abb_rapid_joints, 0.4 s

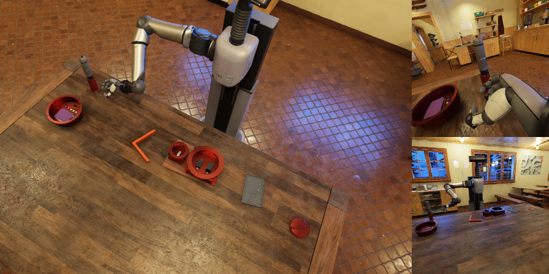R joints 107 88 40 114 15 92 16, 404 -515 125, 70 -52 -49, -60 -80 -1, 18, tips 13 15 91, 15 55 92, 5 37 62, -8 34 56. Torso joints 754. Base. Camera 977 258 1168, -50 -17 -85, -47 88 10
MoveAbsJ [107.0,87.7,40.1,113.5,14.6,92.1,15.8], vmax, fine, tool0;
g_MoveTo 18.4;
Set_thumb [13.4,14.7,91.1];
Set_index [14.6,54.7,91.9];
Set_middle [4.8,36.6,62.1];
Set_ring [-8.2,33.6,55.6];
Set_torso [754.3];
Set_base [0.0,0.0,0.0];

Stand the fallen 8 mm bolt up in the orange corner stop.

MoveAbsJ [107.6,81.9,39.9,117.0,19.8,86.1,5.6], vmax, fine, tool0;
g_MoveTo 6.2;
Set_thumb [14.3,24.3,89.9];
Set_index [15.7,48.1,90.2];
Set_middle [4.7,36.8,62.2];
Set_ring [-8.2,33.3,55.9];
